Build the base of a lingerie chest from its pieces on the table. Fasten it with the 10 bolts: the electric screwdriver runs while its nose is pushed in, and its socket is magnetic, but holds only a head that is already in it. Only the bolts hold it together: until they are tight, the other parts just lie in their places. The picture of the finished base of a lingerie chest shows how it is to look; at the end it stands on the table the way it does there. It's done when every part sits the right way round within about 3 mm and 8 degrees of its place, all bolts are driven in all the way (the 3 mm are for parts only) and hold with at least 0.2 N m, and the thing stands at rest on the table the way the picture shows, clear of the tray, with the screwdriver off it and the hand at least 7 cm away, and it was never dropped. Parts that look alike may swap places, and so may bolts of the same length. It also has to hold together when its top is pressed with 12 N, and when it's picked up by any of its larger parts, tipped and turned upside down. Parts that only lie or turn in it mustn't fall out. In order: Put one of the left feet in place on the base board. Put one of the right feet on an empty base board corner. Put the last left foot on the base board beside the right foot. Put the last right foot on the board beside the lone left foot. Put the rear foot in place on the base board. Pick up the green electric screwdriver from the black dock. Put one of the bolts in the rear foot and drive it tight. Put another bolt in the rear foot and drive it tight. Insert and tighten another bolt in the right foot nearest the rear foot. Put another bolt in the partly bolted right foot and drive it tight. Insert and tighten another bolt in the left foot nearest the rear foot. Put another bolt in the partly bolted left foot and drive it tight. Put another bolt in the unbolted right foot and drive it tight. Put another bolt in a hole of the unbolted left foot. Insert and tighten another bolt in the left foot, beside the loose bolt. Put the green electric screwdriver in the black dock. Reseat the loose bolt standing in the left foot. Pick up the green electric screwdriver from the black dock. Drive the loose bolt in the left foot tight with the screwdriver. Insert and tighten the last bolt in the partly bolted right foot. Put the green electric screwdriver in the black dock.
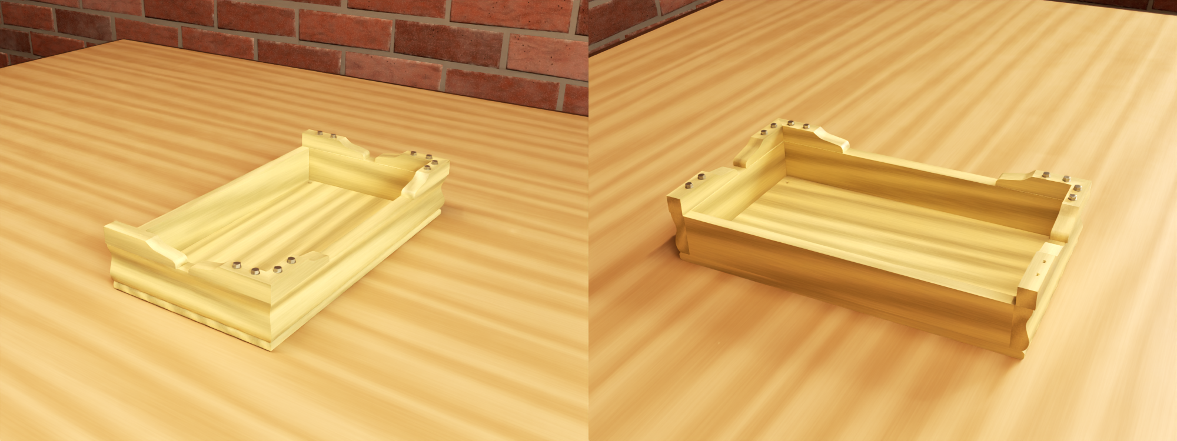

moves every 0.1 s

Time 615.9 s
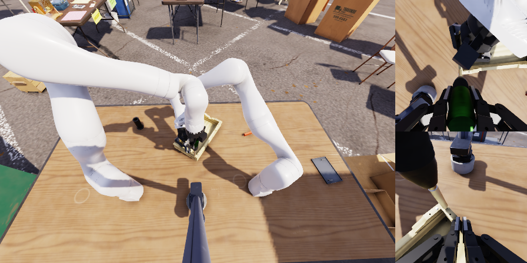C557 R485685333515571432402500479005e534582367 L496653327499600500563501578034e432532310

L498503499
L499501499
L499499499
L499499499
hold
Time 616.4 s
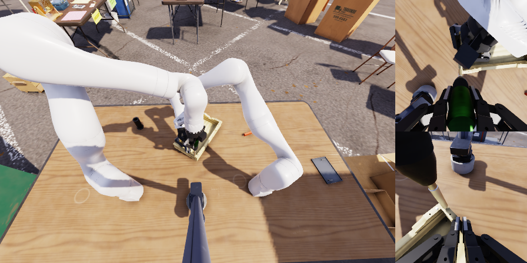C557 R485685333515571432402500479005e534582367 L496652327500600500563500578034e431532309

L499502499
L499504499
L499506499
L499507500
L500507500
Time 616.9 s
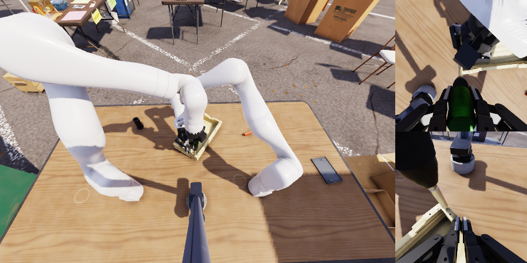C557 R485685333515571432402500479005e534582367 L496653327500600500563500578034e431532309

L500507500
hold
hold
hold
hold
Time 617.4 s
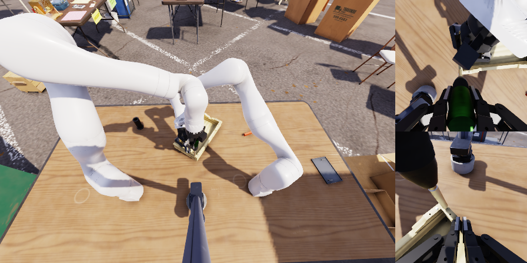C557 R485685333515571432402500479005e534582367 L496653327499600500563501578034e432532310

hold
hold
hold
hold
hold
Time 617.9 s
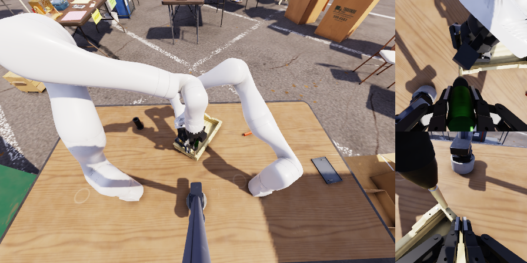C557 R485685333515571432402500479005e534582367 L496653327499600499563501578034e432532310

hold
hold
L499504499
L499502500
L499499499
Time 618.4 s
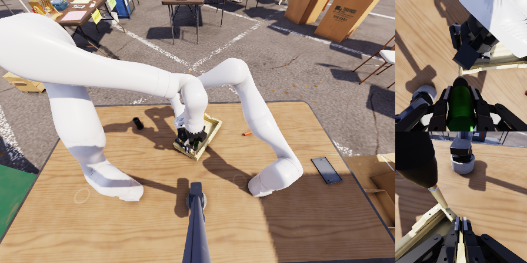C557 R485685333515571432402500479005e534582367 L496653327500600500563501578034e431532310

L499498500
hold
hold
L499503499
L499505499
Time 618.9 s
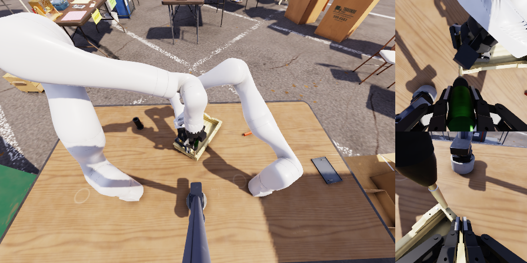C557 R485685333515571432402500479005e534582367 L496653327500600500563500578034e431532309

L500506499
L500507500
L499507500
L499507500
hold
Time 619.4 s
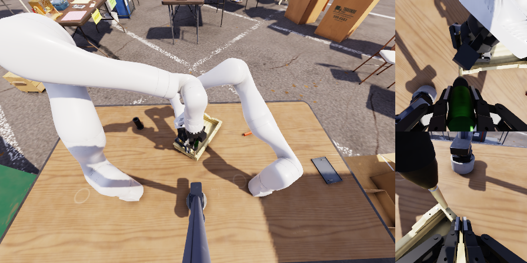C557 R485685333515571432402500479005e534582367 L496653327500600499563501578034e431532310

hold
hold
hold
hold
hold
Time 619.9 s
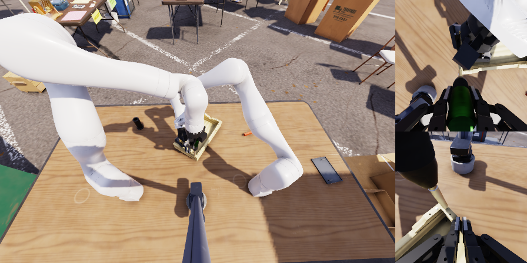C557 R485685333515571432402500479005e534582367 L496653327499600500563501578034e432532310

hold
hold
hold
hold
L499505500
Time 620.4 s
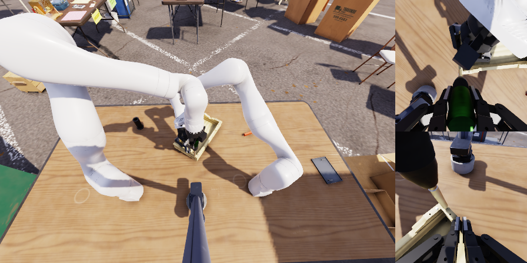C557 R485685333515571432402500479005e534582367 L496653327500600499563501578034e431532310

L499503499
L499500499
L499498499
L499499500
L499500500
L499501500
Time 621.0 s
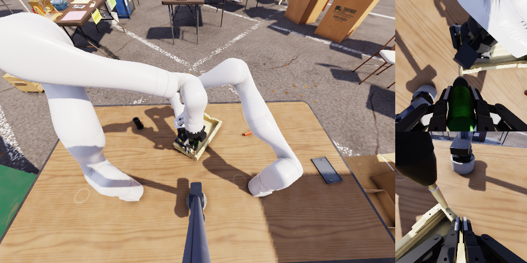C557 R485685333515571432402500479005e534582367 L496652327500600500563500578034e431532309

L499503500
L499505500
L499507500
L500507500
L500508500
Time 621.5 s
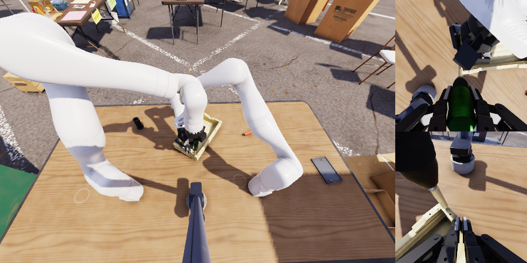C557 R485685333515571432402500479005e534582367 L496653327500600499563500578034e431532310

hold
L499507499
hold
hold
hold
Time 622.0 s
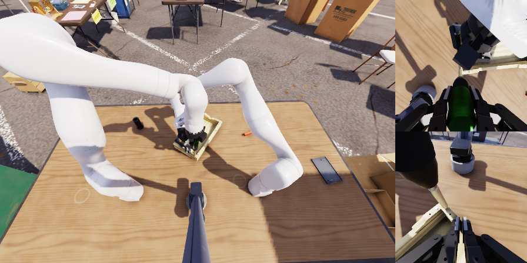C557 R485685333515571432402500479005e534582367 L496653327500600500563501578034e432532310

hold
hold
hold
hold
hold
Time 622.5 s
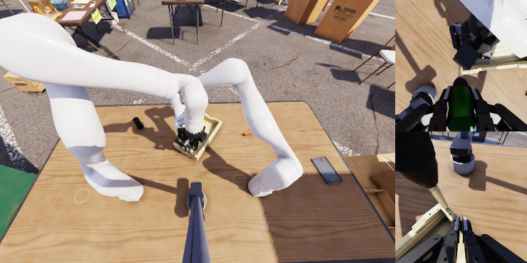C557 R485685333515571432402500479005e534582367 L496653327500600499563501578034e432532310

hold
L499504500
L499502500
L499499500
L499498499
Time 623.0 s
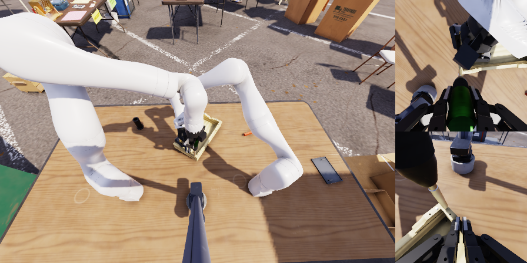C557 R485685333515571432402500479005e534582367 L496653327500600499563500578034e431532309

L499499499
hold
L500503500
L500505500
L500506500
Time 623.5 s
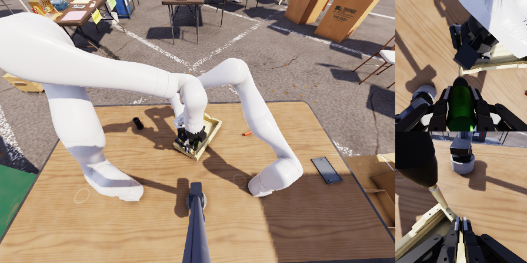C557 R485685333515571432402500479005e534582367 L496653327500600500563500578034e431532309

L499507500
L499508500
L499508500
hold
hold
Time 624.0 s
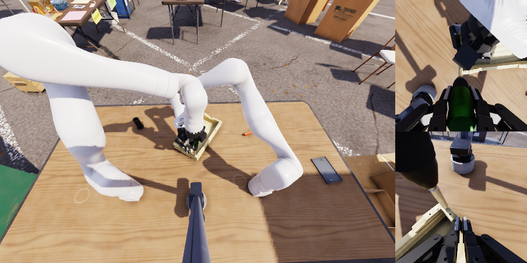C557 R485685333515571432402500479005e534582367 L496653327500600499563501578034e431532310

L499508499
hold
hold
hold
hold
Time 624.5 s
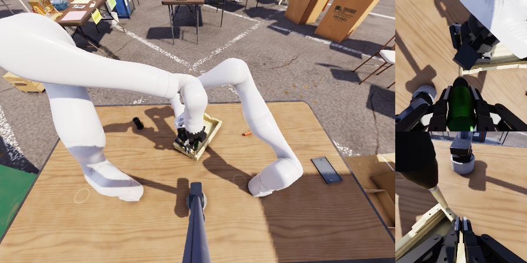C557 R485685333515571432402500479005e534582367 L496653327500600499563501578034e431532310

hold
hold
hold
L499506499
L499503499
L499500499
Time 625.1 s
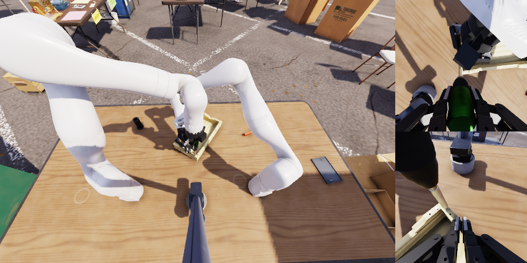C557 R485685333515571432402500479005e534582367 L496653327500600500563500578034e431532309

L499498500
L500499500
L500500500
L500501500
L499503500
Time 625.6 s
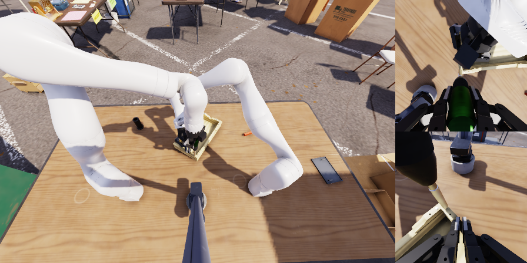C557 R485685333515571432402500479005e534582367 L496652327500600500563500578034e431532309

L499505500
L499507500
L500508500
L500508500
L499508500
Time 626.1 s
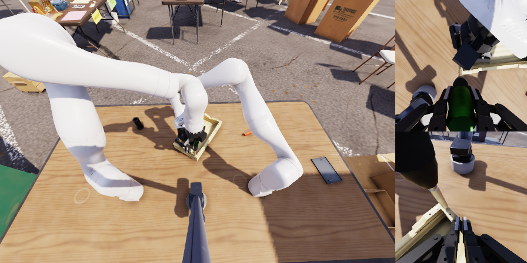C557 R485685333515571432402500479005e534582367 L496653327499600499563501578034e432532310

hold
hold
L499508499
hold
hold
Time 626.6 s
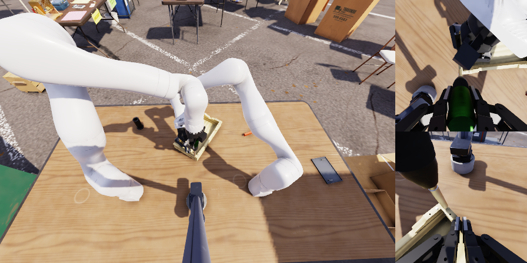C557 R485685333515571432402500479005e534582367 L496653327500600500563501578034e432532310

hold
hold
hold
hold
hold
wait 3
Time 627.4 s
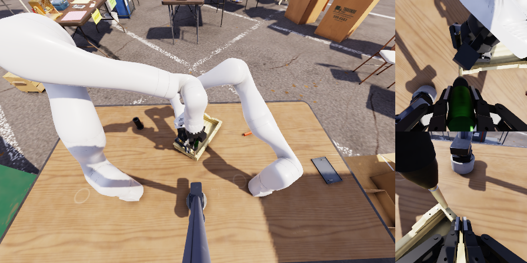C557 R485685333515571432402500479005e534582367 L496653327500600499563501578034e431532310

hold
hold
hold
hold
hold
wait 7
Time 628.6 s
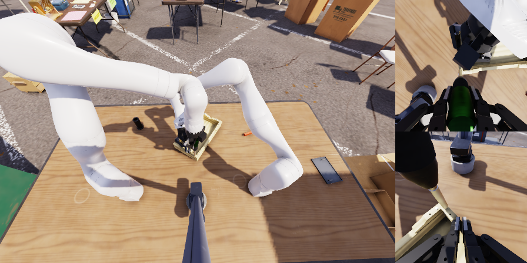C557 R485685333515571432402500479005e534582367 L496653327500600499563501578034e431532310

hold
hold
hold
hold
hold
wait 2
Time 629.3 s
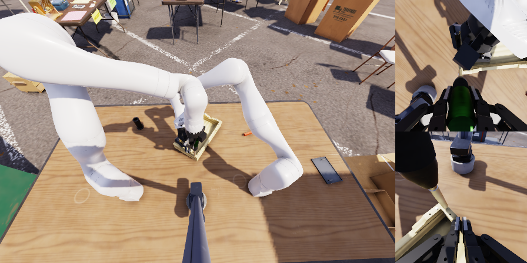C557 R485685333515571432402500479005e534582367 L496653327500600499563501578034e431532310

hold
hold
hold
hold
hold
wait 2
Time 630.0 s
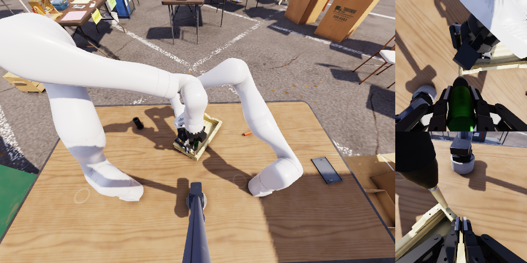C557 R485685333515571432402500479005e534582367 L496653327500600499563501578034e432532310

hold
hold
hold
hold
hold
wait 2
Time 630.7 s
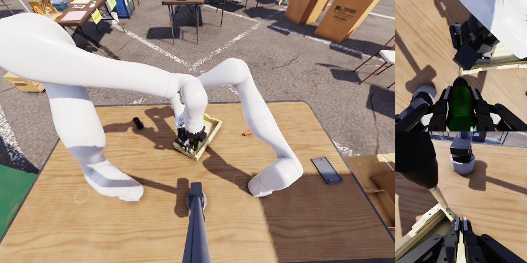C557 R485685333515571432402500479005e534582367 L496653327500600499563501578034e431532310

hold
hold
hold
hold
hold
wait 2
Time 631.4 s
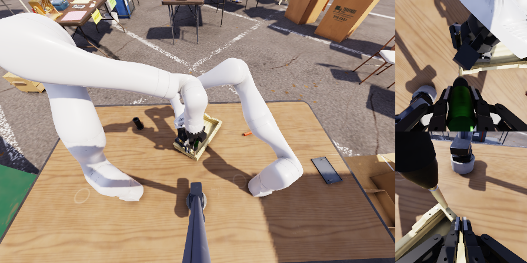C557 R485685333515571432402500479005e534582367 L496653327500600499563501578034e432532310

hold
hold
hold
hold
hold
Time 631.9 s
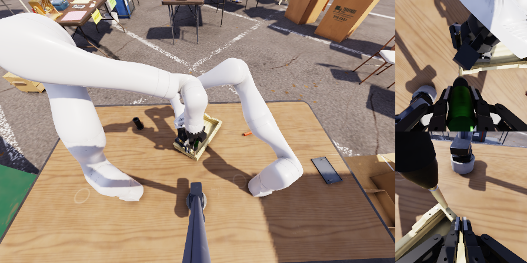C557 R485685333515571432402500479005e534582367 L496653327500600499563501578034e432532310

hold
hold
hold
hold
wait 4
L499506500
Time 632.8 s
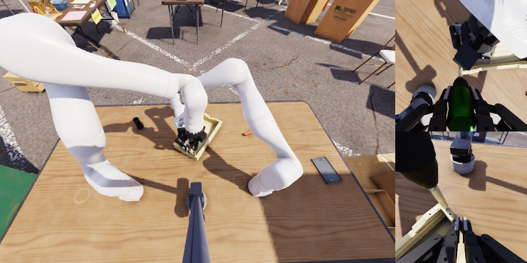C557 R485685333515572432402500479005e534582367 L496653327500600499563501578034e432532310

L499504500
L499502500
L499500499
L500499499
L500498499
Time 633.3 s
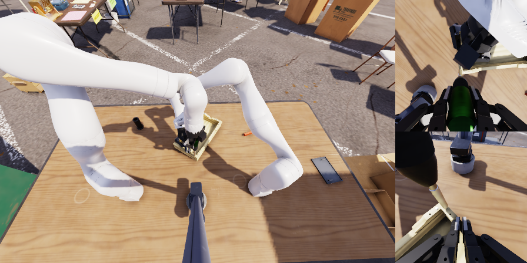C557 R485685333515571432402500479005e534582367 L496653327500600500563500578034e431532309

L500497500
L500496500
L500494500
L501494500e497500502
hold
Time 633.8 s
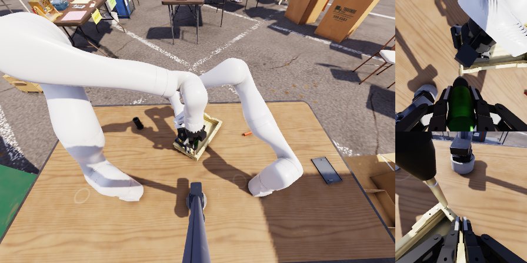C557 R485685333515572432402500479005e534582367 L496651327500600499563501578034e430531309

L500498501
hold
hold
hold
hold
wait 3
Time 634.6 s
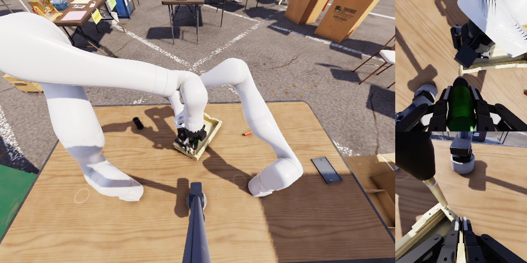C557 R485685333515572432402500479005e534582367 L496651327500600499563501578034e430531309

hold
hold
hold
hold
hold
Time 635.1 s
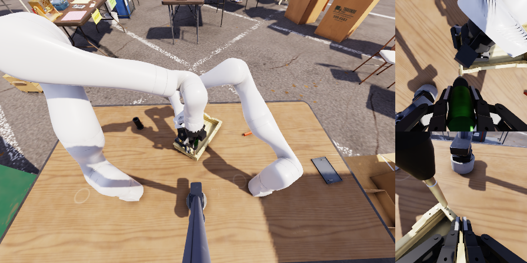C557 R485685333515572432402500479005e534582367 L496651327500600499563501578034e430531309

hold
hold
hold
hold
hold
hold
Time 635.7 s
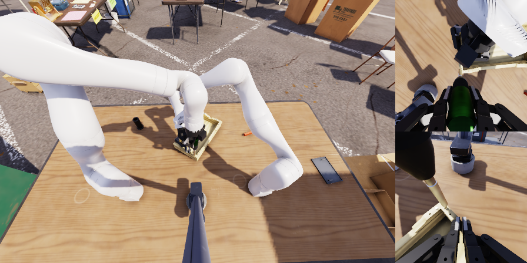C557 R485685333515572432402500479005e534582367 L496651327500600499563501578034e430531309

hold
hold
hold
hold
hold
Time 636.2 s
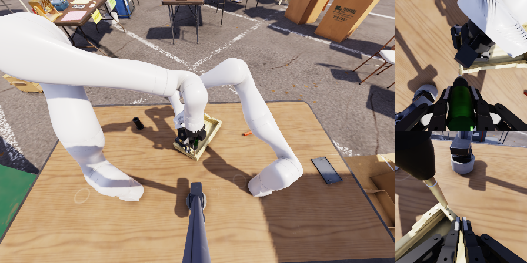C557 R485685333515572432402500479005e534582367 L496651327500600499563501578034e430531309

hold
hold
hold
hold
hold
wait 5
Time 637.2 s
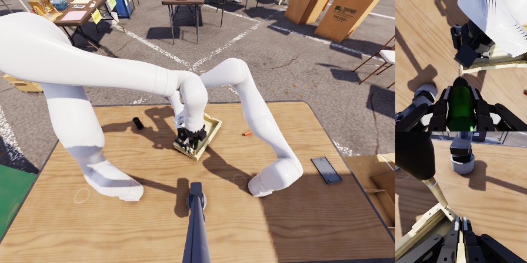C557 R485685333515572432402500479005e534582367 L496651327500600499563501578034e430531309

hold
hold
hold
hold
hold
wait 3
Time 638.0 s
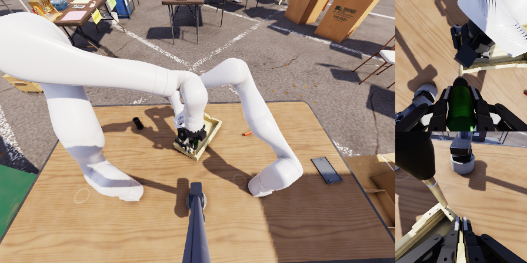C557 R485685333515572432402500479005e534582367 L496651327500600499563501578034e430531309

hold
hold
hold
hold
hold
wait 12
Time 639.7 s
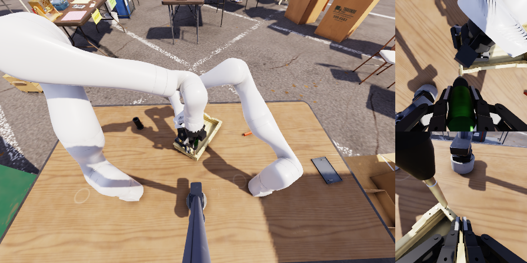C557 R485685333515572432402500479005e534582367 L496651327500600499563501578034e430531309

hold
hold
hold
hold
hold
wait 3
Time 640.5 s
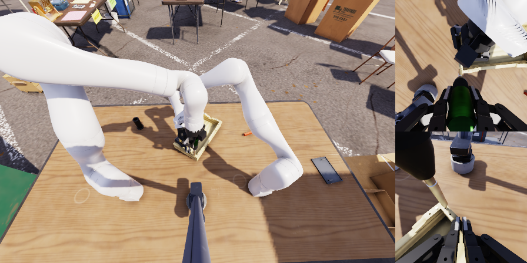C557 R485685333515572432402500479005e534582367 L496651327500600499563501578034e430531309

hold
hold
hold
hold
hold
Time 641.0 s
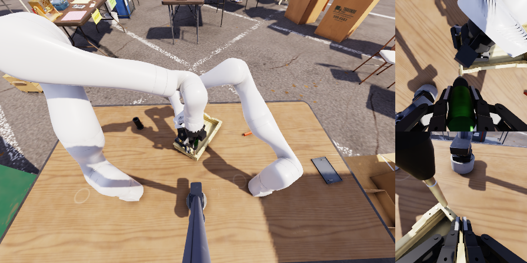C557 R485685333515572432402500479005e534582367 L496651327500600499563501578034e430531309

hold
hold
hold
hold
hold
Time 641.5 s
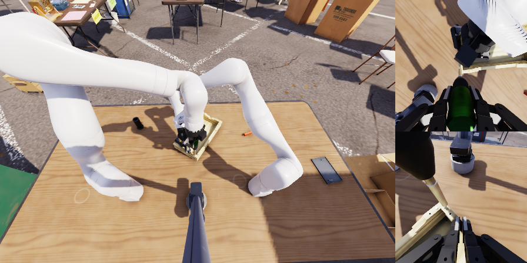C557 R485685333515572432402500479005e534582367 L496651327500600499563501578034e430531309

hold
hold
hold
hold
hold
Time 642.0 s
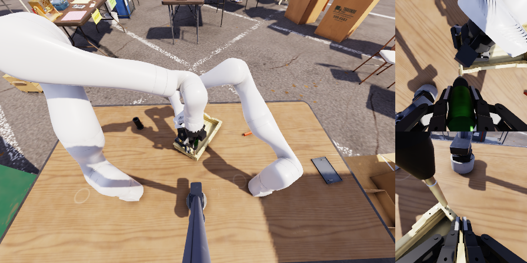C557 R485685334515572432402500479005e534582367 L496651327500600499563501578034e430531309

hold
hold
hold
hold
hold
